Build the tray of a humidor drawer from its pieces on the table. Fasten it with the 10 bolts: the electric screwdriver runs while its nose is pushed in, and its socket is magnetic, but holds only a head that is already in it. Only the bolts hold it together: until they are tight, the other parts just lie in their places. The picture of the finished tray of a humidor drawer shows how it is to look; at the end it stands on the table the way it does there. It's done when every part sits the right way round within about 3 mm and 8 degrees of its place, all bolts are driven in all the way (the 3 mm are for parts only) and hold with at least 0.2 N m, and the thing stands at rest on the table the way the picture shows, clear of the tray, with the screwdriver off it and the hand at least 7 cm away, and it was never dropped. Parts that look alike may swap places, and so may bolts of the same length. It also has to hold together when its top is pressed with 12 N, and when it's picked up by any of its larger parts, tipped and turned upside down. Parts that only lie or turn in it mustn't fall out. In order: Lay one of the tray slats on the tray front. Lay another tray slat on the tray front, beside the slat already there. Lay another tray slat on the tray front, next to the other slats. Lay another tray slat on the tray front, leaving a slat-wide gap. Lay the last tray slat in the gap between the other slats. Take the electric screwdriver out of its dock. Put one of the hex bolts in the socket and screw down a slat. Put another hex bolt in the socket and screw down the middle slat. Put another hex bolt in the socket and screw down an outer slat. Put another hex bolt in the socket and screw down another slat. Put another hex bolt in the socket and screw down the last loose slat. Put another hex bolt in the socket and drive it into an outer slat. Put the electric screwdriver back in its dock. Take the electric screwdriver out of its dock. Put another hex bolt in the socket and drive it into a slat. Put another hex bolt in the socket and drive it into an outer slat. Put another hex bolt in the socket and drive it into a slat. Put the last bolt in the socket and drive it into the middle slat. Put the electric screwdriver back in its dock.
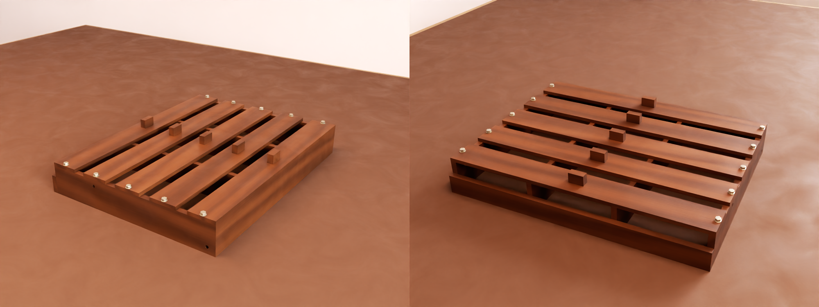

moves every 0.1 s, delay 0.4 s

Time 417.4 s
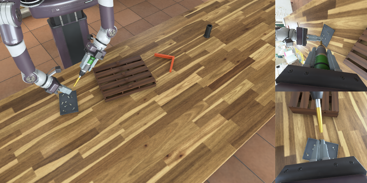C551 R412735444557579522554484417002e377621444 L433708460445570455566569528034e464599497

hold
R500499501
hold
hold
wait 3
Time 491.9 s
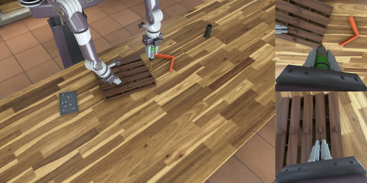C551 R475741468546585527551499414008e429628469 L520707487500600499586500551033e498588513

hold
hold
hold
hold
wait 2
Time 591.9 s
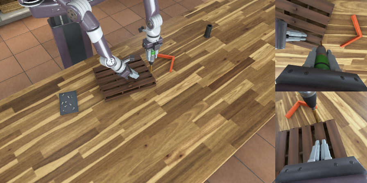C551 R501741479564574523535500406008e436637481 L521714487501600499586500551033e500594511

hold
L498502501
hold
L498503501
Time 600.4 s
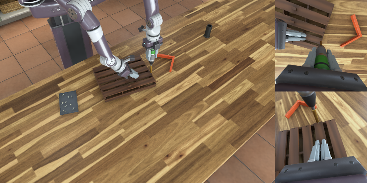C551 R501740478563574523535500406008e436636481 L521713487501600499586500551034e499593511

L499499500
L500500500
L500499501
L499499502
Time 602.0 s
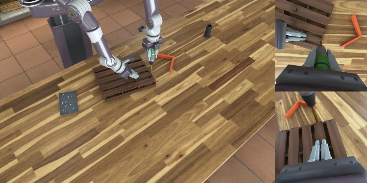C551 R501741478563574524535500406008e436637481 L521714487501600499586500551034e500594511

hold
L498503500
L498503500
L498503500
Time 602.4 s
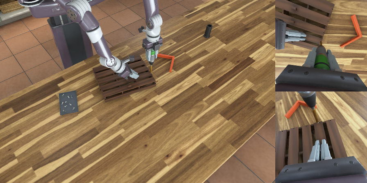C551 R501741478563574523535500406008e435637481 L521714487501600499586499551034e500595511

hold
hold
L499503500
hold
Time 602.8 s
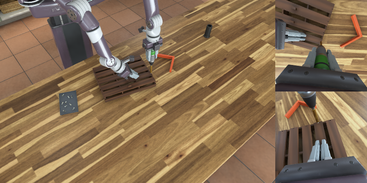C551 R501741478563574523535500406008e436637481 L521714487501600499586500551034e500595511

hold
hold
hold
hold
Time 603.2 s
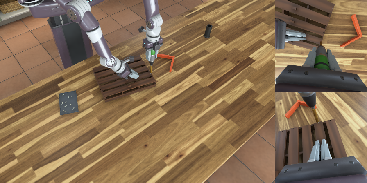C551 R501741478564574523535500406008e435637481 L521714487501600499586500551034e500595511

hold
hold
hold
hold
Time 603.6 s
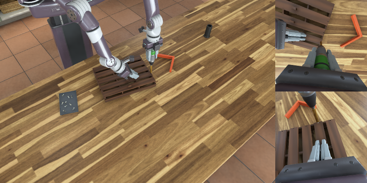C551 R501741478564574523535500406008e435637481 L521714487500600500586500551033e500595511

L498504500
hold
L498504501
hold
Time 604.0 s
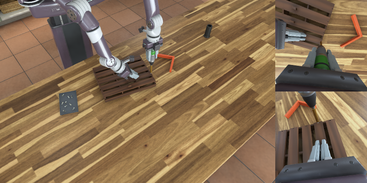C551 R501741478563574523535500406008e435637481 L521714487500600499586500551034e500595511

hold
hold
hold
hold
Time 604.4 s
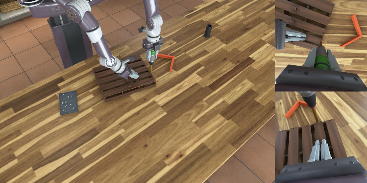C551 R501741478563574523535500406008e435637481 L521714487501600500586500551034e500595511

hold
hold
hold
hold
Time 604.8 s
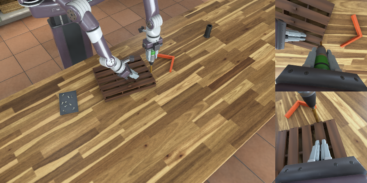C551 R501741478563574523535500406008e435637481 L521714487501600499586499551033e500595511

L498504502
hold
hold
hold
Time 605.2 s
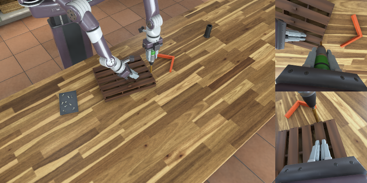C551 R501741478563574523535500406008e435637481 L521714487501600499586500551033e500595511

hold
hold
L498505502
L499505502
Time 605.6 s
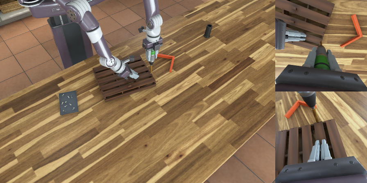C551 R501741478563574523535500406008e435637481 L521714487501600499586500551033e500595511

hold
L499506501
hold
hold
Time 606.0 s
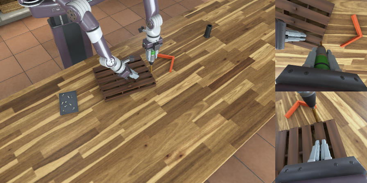C551 R501741478563574523535500406008e435637481 L521714487501600499586500551033e500595511

hold
hold
hold
L498506501
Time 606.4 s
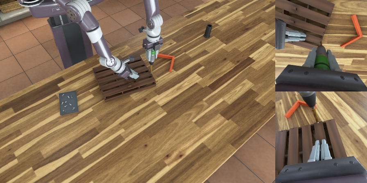C551 R501741478564574523535500406008e435637481 L521714487500600499586500551033e500595511

hold
hold
hold
hold
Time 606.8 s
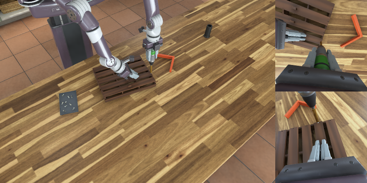C551 R501741478564574523535500406008e435637481 L521714487500600499586500551033e500595511

hold
L499506501
hold
hold
